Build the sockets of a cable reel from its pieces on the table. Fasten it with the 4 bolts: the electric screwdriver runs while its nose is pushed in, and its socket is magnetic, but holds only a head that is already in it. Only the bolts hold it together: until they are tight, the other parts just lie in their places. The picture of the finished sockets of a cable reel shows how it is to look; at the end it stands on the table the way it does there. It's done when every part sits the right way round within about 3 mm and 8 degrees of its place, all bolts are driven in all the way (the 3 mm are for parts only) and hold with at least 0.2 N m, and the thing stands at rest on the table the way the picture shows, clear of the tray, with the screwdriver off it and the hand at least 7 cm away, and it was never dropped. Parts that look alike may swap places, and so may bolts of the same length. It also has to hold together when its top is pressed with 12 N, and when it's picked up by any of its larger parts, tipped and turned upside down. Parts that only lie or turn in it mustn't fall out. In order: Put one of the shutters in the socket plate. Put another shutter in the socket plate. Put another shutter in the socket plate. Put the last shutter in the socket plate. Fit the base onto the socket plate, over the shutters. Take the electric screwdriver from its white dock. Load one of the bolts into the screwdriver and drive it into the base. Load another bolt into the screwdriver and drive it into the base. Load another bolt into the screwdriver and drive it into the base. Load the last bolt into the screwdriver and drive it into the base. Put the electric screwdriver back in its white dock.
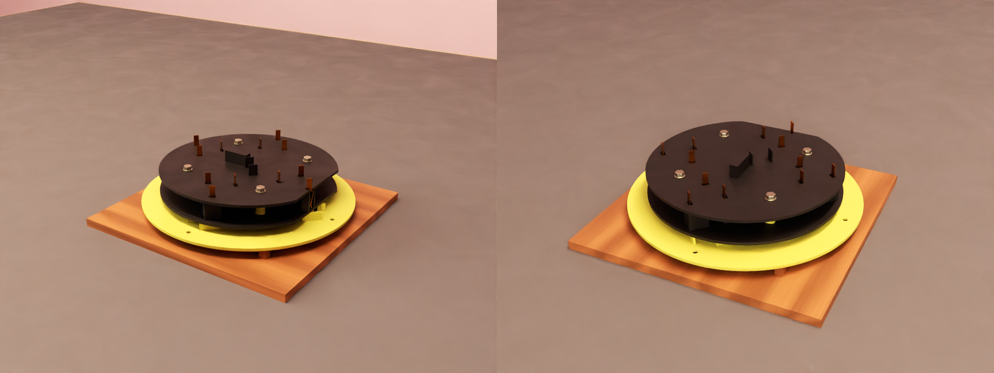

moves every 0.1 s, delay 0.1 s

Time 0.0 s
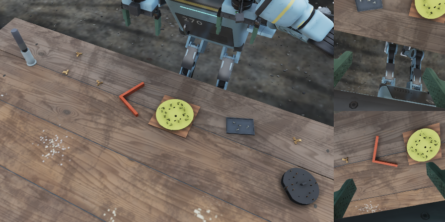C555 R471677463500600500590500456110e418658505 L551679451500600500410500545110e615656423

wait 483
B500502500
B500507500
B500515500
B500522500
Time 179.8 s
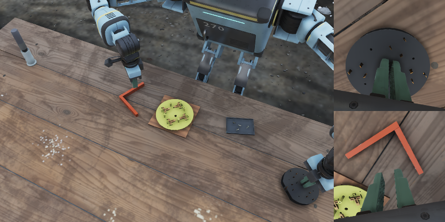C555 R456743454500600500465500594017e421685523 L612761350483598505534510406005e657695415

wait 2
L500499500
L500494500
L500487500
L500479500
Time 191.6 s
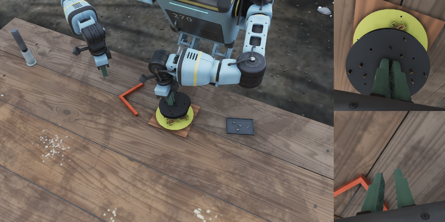C555 R422743471500600500465500594017e387685539 L495747432517598493537500593005e561689423

L499511501500502500500
L499507501
L500504501
hold
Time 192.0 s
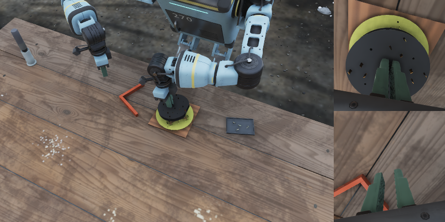C555 R422743471500600500465500594017e387685539 L494752433517598492541500591005e560691423

hold
hold
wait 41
L500501500500500499500
L499503499
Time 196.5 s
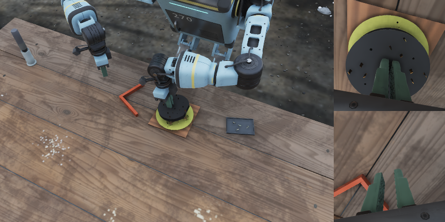C555 R422743471500600500465500594017e387685539 L494752433517598492541500591005e560692423

L499504499
L500503500
L501502500
hold
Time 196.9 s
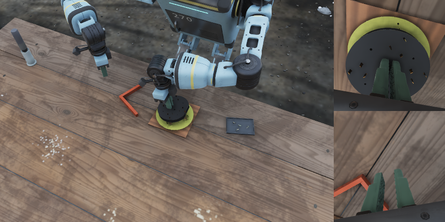C555 R422743471500600500465500594017e387685539 L494754433518598492541500591005e559692423

L502501499
hold
L502501499
hold
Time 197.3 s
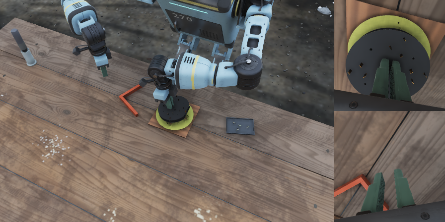C555 R422743471500600500465500594017e387685539 L494754432517598492541500591005e560692423

L502501499501501502500
L503502499503500505500
L503502499504500508500
L503502499504500508500
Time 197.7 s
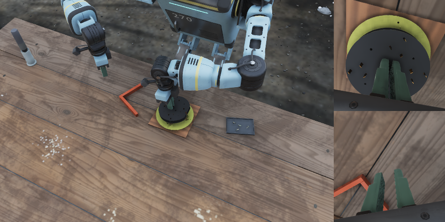C555 R422743471500600500465500594017e387685539 L495754432512599495541499591005e563693422

L502501499503500507500
L501501499503500506500
L501503499502500504500
L500504500
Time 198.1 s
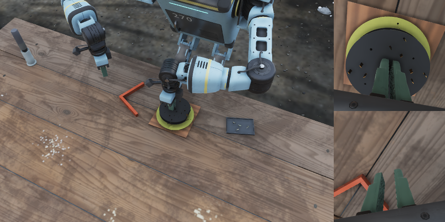C555 R422743471500600500465500594017e387685539 L496755432501600500541499591005e571696421

L500504500
L500504500
L500504500
L499504500
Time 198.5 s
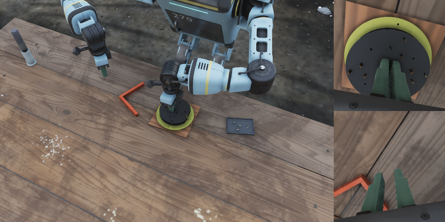C555 R422743471500600500465500594017e387685539 L496757432501600500541499591005e571697421

L499503500
L500502500
hold
L500501500500500500514
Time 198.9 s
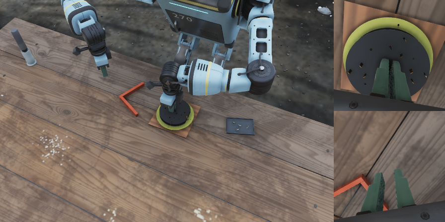C555 R422743471500600500465500594017e387685539 L496758432501600500541500591005e571698422

L500501500500500500512
hold
L500500500
hold
hold
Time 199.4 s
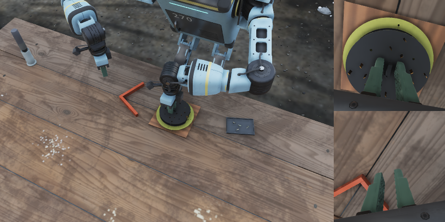C555 R422743471500600500465500594017e387685539 L496759432501600500541500591019e571698422

hold
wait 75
R500500500500500500535
R496499502500501500500 L500498500
R491497504500502500500 L500495500
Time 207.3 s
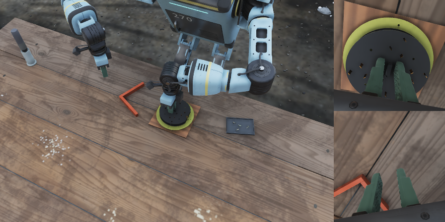C555 R422743471500600500465500594031e387685539 L496758432501600500541500591017e571698422

R482493508500504500500 L501489500
R473491512500507500500 L502484499e503489498
R463487517500509500500 L509481496
R457484519500510500500 L518480493
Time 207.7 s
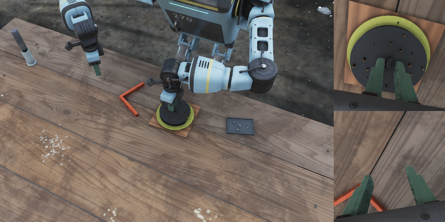C555 R413740475500600500473500596052e386684545 L497753431501600500541500591017e572695421

R455484520500511500500 L528481489
R455485520500512500500e500495528 L536485487
R455484520500512501500 L536489486501500501500
R455485520500511501500 L532492488
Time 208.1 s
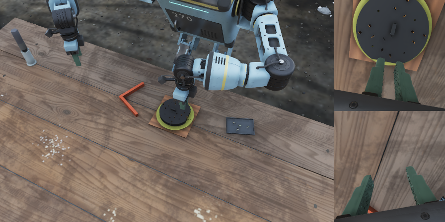C555 R393733484500600500490500599052e385683559 L510745427500600500541500591017e584690420

R454486521501511500500 L524497492
R453484520500512500500 L514496494
R453484520500512501500 L506498497
R453484521500511501500
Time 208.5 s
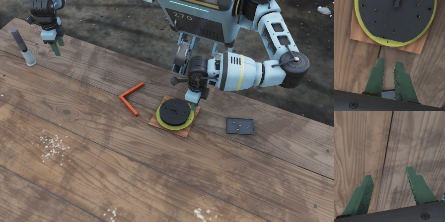C555 R372726492500600500508500600052e385682567 L519743423500600501541499591017e595689422

R454484521500511500500
R454484520500511500500
R455484520500511501500
R455484520500512501500
